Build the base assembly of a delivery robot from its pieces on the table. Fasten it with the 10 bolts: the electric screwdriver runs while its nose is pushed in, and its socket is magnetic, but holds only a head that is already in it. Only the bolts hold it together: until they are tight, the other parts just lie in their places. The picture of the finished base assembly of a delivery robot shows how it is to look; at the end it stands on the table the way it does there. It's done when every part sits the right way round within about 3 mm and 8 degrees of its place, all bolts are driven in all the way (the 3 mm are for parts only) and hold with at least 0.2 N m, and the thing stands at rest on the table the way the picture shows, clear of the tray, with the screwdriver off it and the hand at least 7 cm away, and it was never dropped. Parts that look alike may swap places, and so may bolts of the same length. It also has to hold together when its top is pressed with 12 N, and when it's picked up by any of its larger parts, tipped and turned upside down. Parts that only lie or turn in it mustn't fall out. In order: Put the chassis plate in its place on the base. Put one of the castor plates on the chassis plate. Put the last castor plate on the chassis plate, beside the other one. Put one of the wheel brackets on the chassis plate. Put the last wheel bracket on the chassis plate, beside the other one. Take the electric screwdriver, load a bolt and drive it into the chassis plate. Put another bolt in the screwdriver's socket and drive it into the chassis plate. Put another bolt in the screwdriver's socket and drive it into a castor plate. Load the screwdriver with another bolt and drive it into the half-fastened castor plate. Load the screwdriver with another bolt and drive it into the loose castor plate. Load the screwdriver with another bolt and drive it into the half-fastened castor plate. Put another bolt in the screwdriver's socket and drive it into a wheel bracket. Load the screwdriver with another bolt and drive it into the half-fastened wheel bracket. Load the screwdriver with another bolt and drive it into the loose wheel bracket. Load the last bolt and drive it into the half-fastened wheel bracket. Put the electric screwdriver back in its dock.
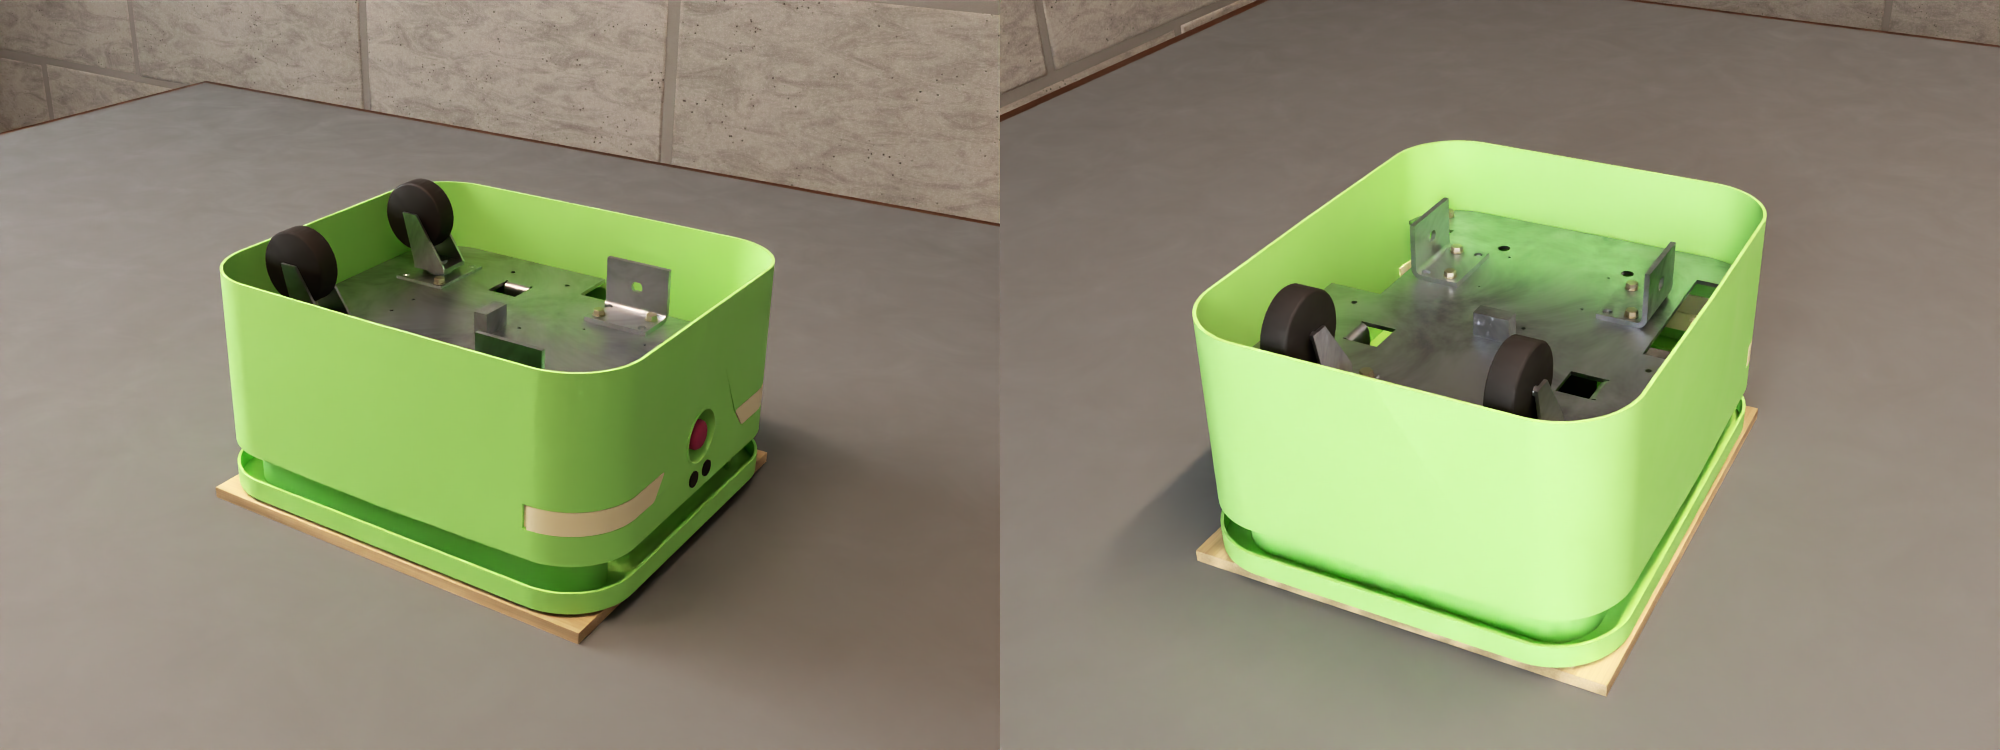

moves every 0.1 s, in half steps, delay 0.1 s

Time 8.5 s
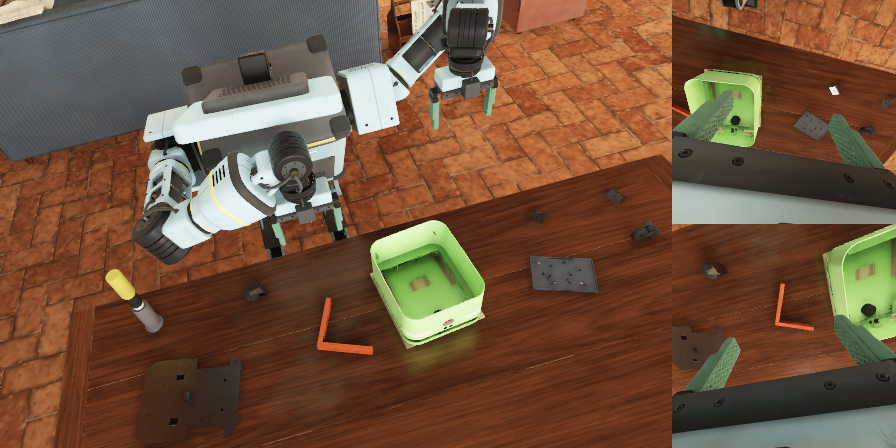C550 R461706406499600500597501524110e393685397 L546690466500600499597500524110e559659538

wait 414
R500494500 L500496500
R500482500 L501484502e504490499
R501466502e497466505 L499468503e506474500
R501454502e498452507 L499454503498500501500e504458501
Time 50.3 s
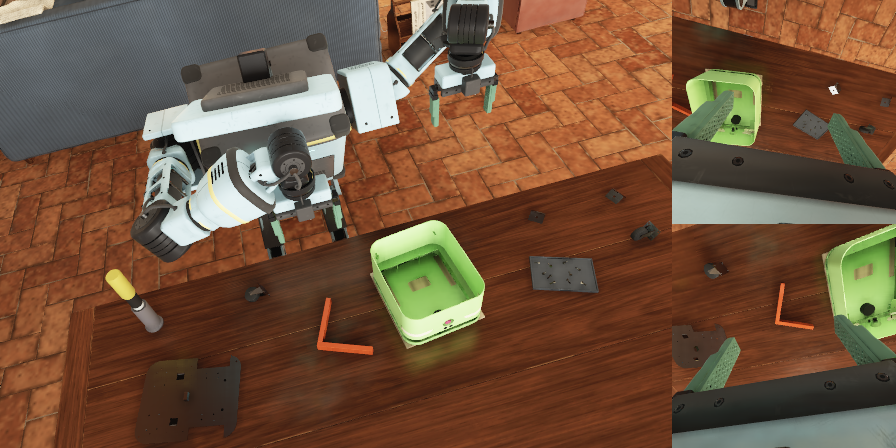C550 R461703406499600500597501524110e393683397 L546687466500600499597500524110e559659538

R498446501498500501500e497444509 L500446500e503448501
R498438501e497438511 L500440500e503440501
R500436500e497434511 L501436502499500498500e503432503
R501438502e497438511 L501438502e506430504
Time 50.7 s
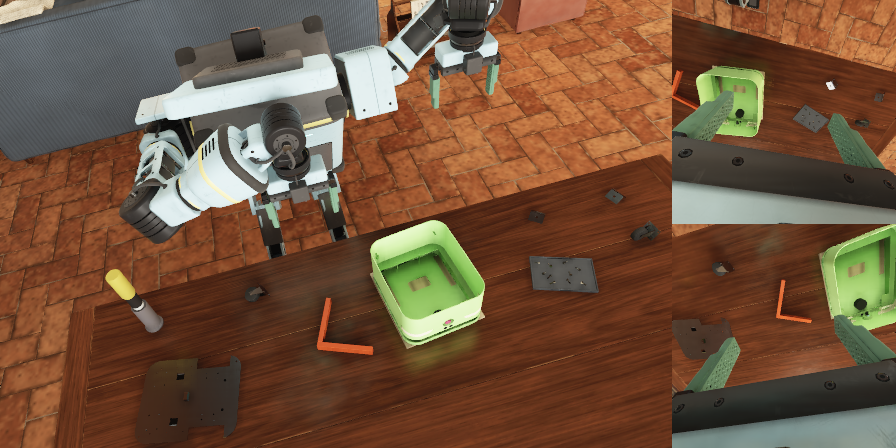C550 R461690407499600499597501524110e392671400 L546674467500600499597500524110e559648538

R500446500e497446511 L500446500e510432505
R501460497 L499460498e516438503
R501476497 L501474496501500502500e517452501
R501494497502500499500e499494503 Le518470498
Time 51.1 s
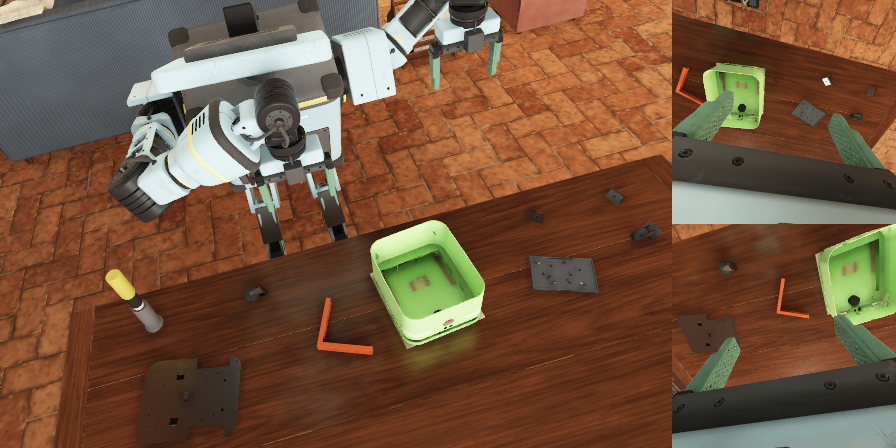C550 R461679407499600499597501524110e392658402 L546663467501600499597500524110e558636539

L501502497502500499500
hold
R497502499
L499494503498500501500
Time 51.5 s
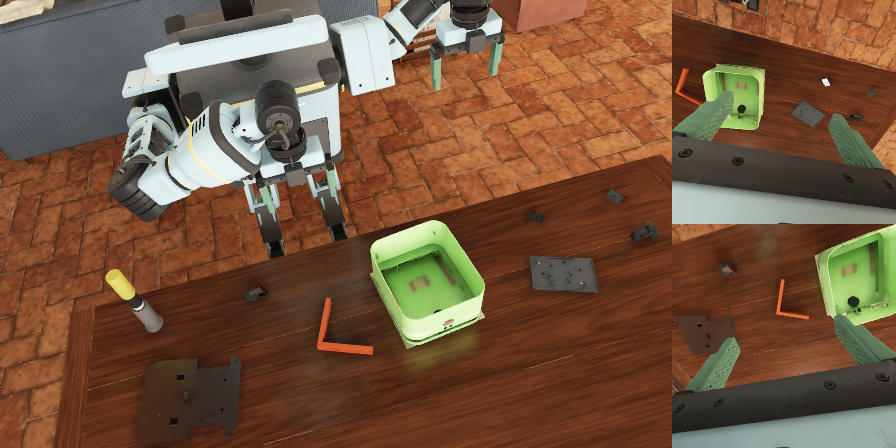C550 R461680406499600500597501524110e392658403 L546664466500600500597500524110e560632538

hold
hold
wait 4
L502500499
L504504501499498503500
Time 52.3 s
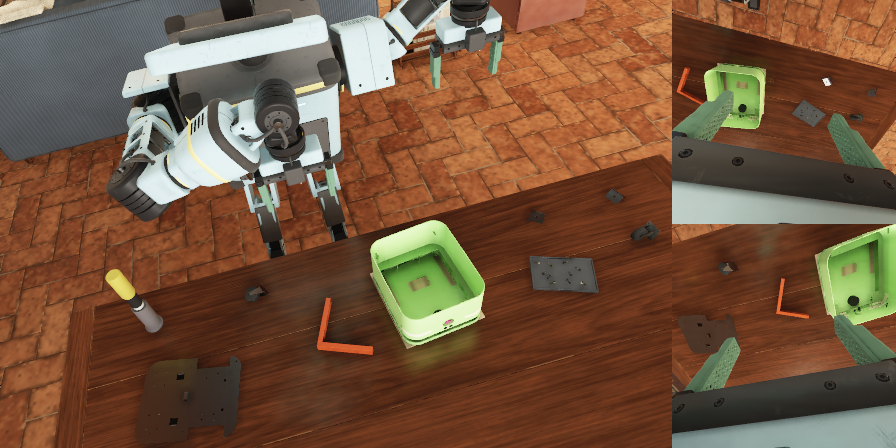C550 R461679406499600500597501524110e392658403 L546663466500600499597500524110e560632538

L509510501497496505500
L513516502496494506500
L516522499494494506500
L518528496494494508500
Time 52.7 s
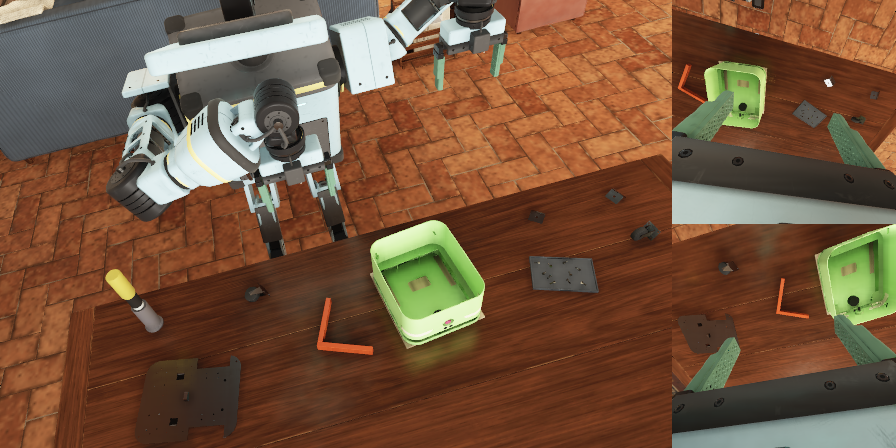C550 R461679406500600500597500524110e392658403 L548665466497600497596504526110e562636539

L515534495493492511500
L513540489494492513500e527564500
L510544484494496513500e530570490
L503546478494498513500e530570484
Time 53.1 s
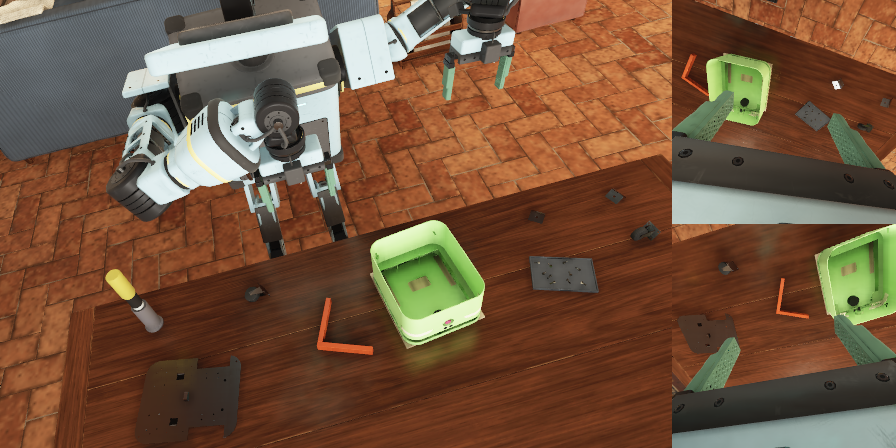C550 R461679406500600500597500524110e392658403 L551673465489599492594513531110e568647540

L496548470492498513500e527570474
L485550461494500513500e526572462
L476548453493504511500e523570448
L466544448494508508500
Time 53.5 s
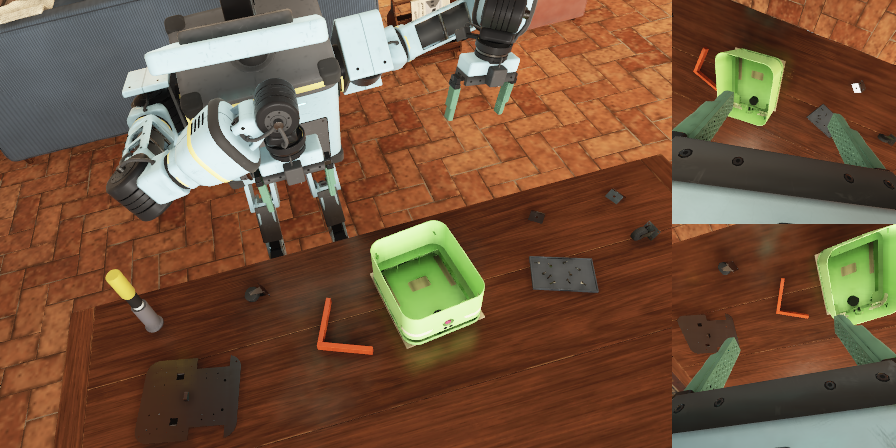C550 R461679406499600500597501524110e392658403 L550683458480597486592524531110e574663534

L456536443493510504500e516554427
L447532440494512502500e512544420
L440526438494514500500e506532416
L434520440494516496500e501520411
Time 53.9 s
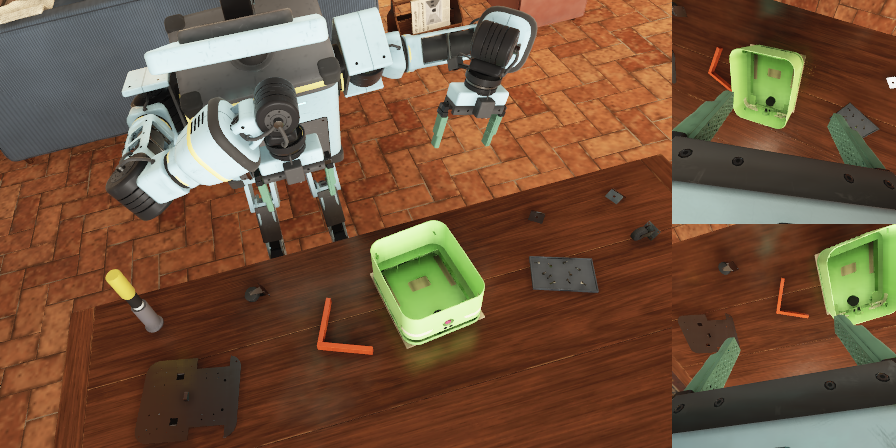C550 R461679406500600500597500524110e392657403 L541692446474595483593529523110e578676519

L429512443494518494500e495512407
L428504448493518492500e490496413
L428506454492516488500e485490416
L433500461491514486500e483482421
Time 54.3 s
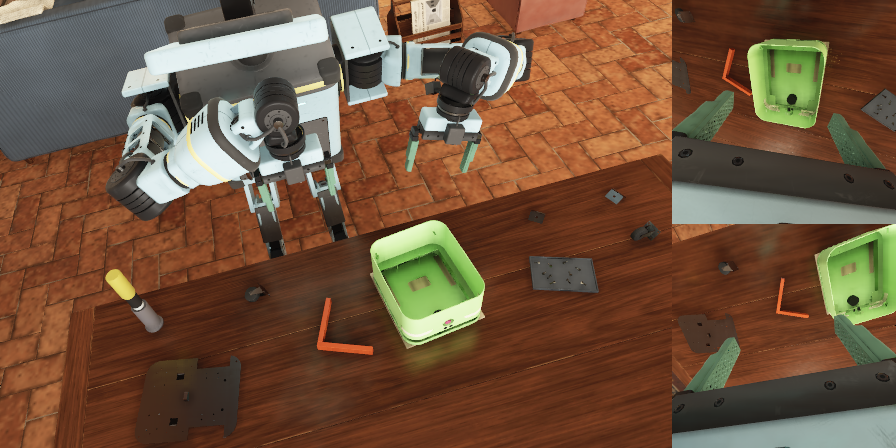C550 R461679406499600500597501524110e392658403 L526695433477596483596525509110e577678499

L438496465491514486500e480474431
L445498472493514485500e477472436
L450494476493512484500e476466447
L456500483493510485500e478472452
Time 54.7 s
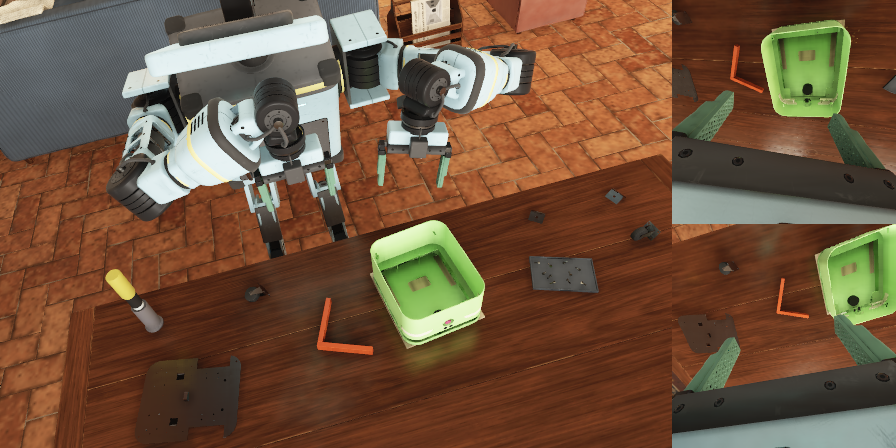C550 R461679406500600500597500524110e392657403 L513694425486597479599514498110e573673483

L463496485492508488500e480470464
L473500490494506489500
L480490492495506491500e486476482
Re501510497 L486506496498504494500
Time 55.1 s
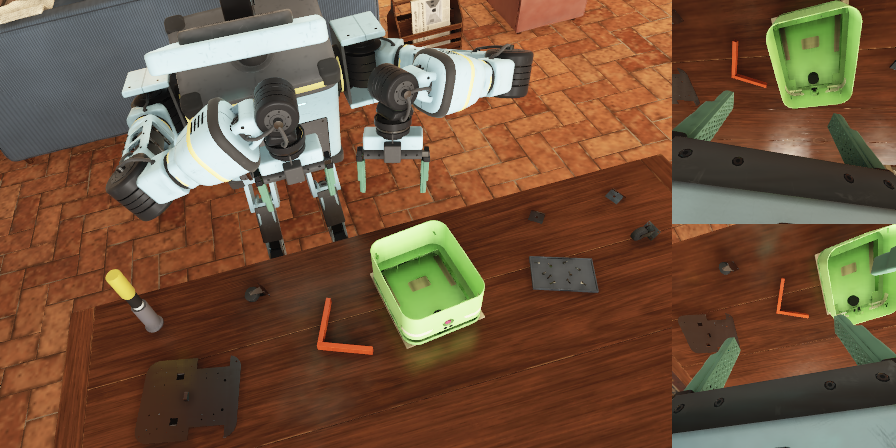C550 R461678406500600499597500524110e392657403 L505693421495596474600503491110e569667474

Le496490495
hold
hold
hold
